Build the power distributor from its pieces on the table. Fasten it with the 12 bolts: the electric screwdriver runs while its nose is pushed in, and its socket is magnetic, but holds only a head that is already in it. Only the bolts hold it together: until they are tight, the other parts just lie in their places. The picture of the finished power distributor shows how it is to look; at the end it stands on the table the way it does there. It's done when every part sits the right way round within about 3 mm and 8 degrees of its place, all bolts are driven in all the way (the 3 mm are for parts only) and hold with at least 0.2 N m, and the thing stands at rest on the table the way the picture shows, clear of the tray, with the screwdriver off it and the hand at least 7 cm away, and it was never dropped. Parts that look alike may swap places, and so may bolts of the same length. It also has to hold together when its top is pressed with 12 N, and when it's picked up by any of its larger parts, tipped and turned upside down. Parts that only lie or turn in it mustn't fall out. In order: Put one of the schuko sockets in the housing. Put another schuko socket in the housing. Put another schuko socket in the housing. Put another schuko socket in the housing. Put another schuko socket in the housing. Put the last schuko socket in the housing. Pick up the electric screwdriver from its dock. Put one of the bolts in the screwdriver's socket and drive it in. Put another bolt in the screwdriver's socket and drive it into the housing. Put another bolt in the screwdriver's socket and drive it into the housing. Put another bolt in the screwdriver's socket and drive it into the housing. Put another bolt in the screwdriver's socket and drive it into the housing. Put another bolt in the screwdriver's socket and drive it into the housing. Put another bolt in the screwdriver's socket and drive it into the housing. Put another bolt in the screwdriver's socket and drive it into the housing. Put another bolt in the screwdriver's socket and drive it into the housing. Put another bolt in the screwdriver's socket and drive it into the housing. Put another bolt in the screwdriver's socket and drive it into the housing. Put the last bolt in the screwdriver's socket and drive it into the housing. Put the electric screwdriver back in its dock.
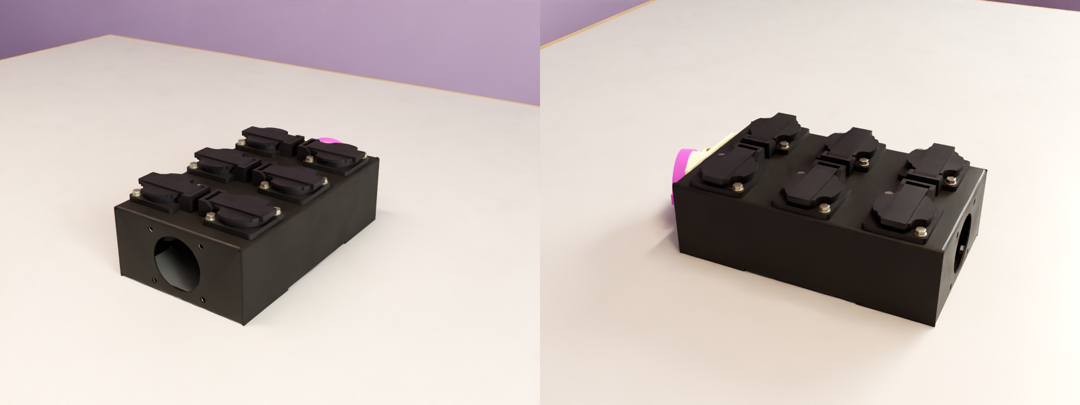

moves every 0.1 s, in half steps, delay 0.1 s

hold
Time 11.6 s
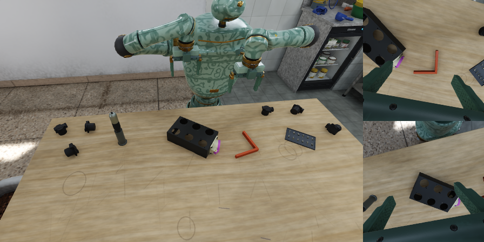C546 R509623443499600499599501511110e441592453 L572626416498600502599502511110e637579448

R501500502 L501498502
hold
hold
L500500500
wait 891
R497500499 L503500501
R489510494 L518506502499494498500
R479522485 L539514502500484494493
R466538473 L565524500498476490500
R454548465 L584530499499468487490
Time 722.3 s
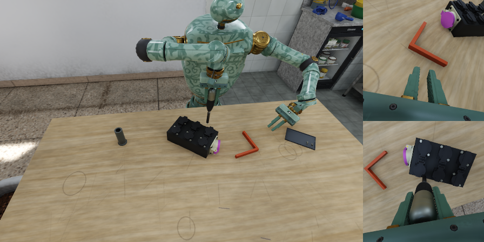C546 R532636408501600494400501506034e463588438 L625680406435568467443484580015e688632488

R461508494 L598508483525482464500
R481512497 L580506486522484470500e495456472
R494516500 L568510488519486473500e494432464
R496514501 L571506485519486473500e488414459
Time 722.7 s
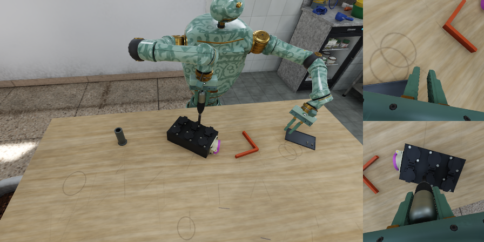C546 R525639407501600494400501506034e459590439 L644682403457586473429486569015e687621483

R496512501 L580504486521484470500e478410455
R499508503 L587502487522484468500e467416449
R501504502 L598504487523482465500e456430444
L600506486525482464500e450450438
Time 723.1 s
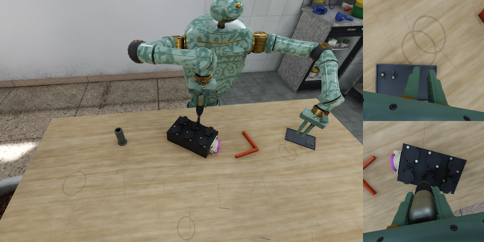C546 R524642406501600494400501506034e459591439 L661683399479596484419492559015e681605472

L582514489521486470500
L556526491515490477500
L532532494507494486500
L515540500505498491496
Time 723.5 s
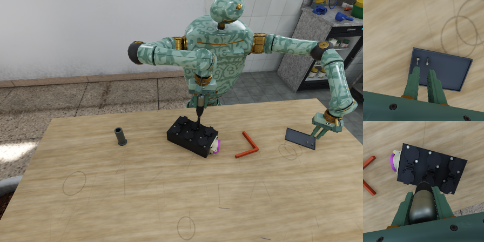C546 R524642406501600494400501506034e459592439 L677686397498600495413501549015e675604464

L505540502
L500534500499500498496
L500518500
L499506503500500500500
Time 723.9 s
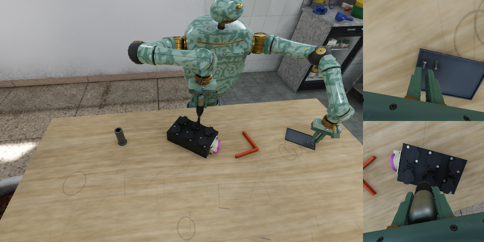C546 R524642406501600494400501506034e459592439 L679694397501600497413502549009e673608462

hold
hold
hold
hold
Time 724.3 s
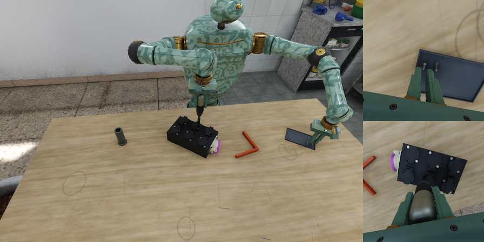C546 R524642406501600494400501506034e459592439 L678694397501600497413502549009e673608461

hold
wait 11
L499500498
L497504499
L498508501
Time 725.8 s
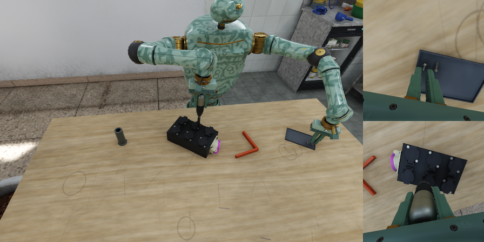C546 R524642406501600494400501506034e459592439 L678695396501600497413502549009e673609461

L500508500
L500508500
L499508503
L499508503
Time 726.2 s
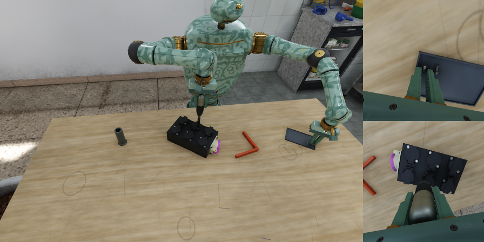C546 R524642406501600494400501506034e459592439 L678697396501600497413502549009e672610461

L501508502
L500508500
hold
L500508500
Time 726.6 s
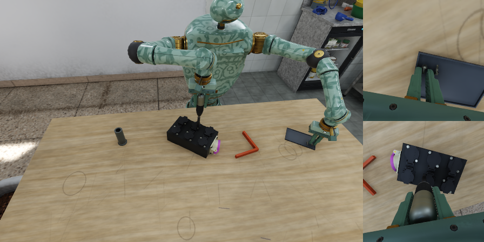C546 R524642407501600494400501506034e459592439 L678698397501600497413503549009e672611460

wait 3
Le507520508
L500508500500500500497
L500506500
L497504503501500502504
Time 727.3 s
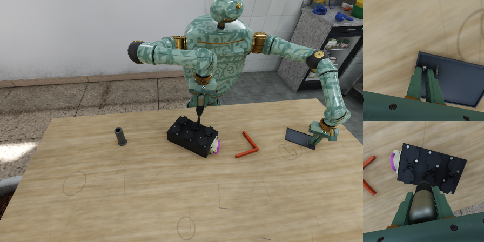C546 R524642407501600494400501506034e459592439 L678698396502600497413503549004e673613461

L499496503
L499498503
L497500503
hold
